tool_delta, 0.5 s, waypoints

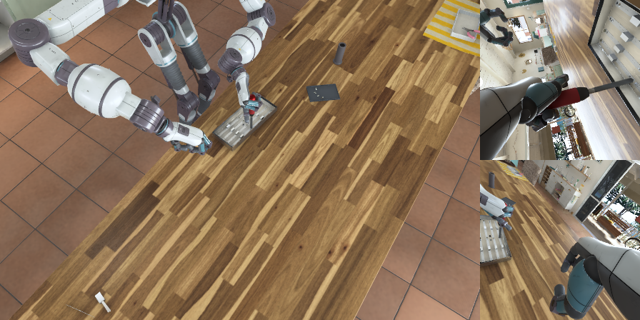R -169 1185 745, 0 100 0, 100 0 -8, 17, tips 25 32 133, 26 85 135, 9 55 93. L 113 1291 1030, 89 37 -29, 29 5 96, 0, tips 84 -118 98, 31 -41 84, 7 -41 72. Base. Camera 1469, 0 86 51, 100 0 0

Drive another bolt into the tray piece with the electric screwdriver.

R500500500t500500500i500500500m500499500 L505501504500500501500t499500501i500499495m500494498 B500500500
